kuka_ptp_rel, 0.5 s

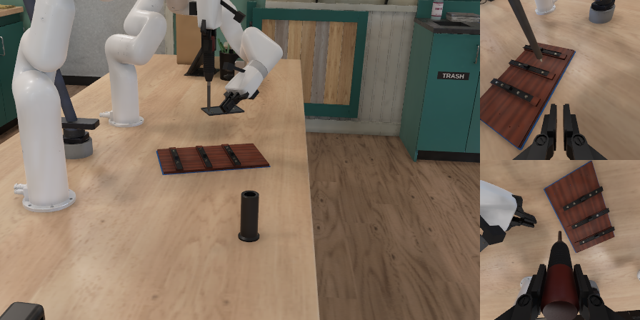R joints 31 17 27 80 -7 84 66, 395 112 331, 0 1 -100, -14 -99 -1, 34. L joints -59 46 64 115 5 75 46, 444 208 118, -51 -64 -57, -70 70 -14, 8. Camera 629 -1479 593, -8 93 -37, 100 9 2

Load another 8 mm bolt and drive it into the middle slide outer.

R: PTP_REL {A1 -7.00, A2 -11.45, A3 -2.31, A4 17.39, A5 5.30, A6 -7.15, A7 -8.69}
R: GRIP(0.0)
L: PTP_REL {A1 -20.51, A2 -3.87, A3 10.39, A4 7.37, A5 -15.37, A6 -3.21, A7 -32.89}
L: GRIP(9.0)
